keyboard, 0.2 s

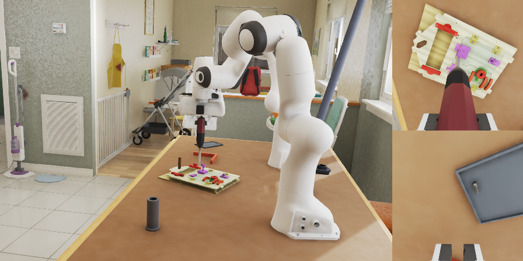R 37 515 2216, -4 98 -21, 97 9 23, 12. L 36 330 1673, 0 100 2, 99 0 -16, 34. Camera 590, 1 22 98, 100 -4 0

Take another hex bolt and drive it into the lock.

R> d3 f2 w16 i5 q11 j3 L> x34
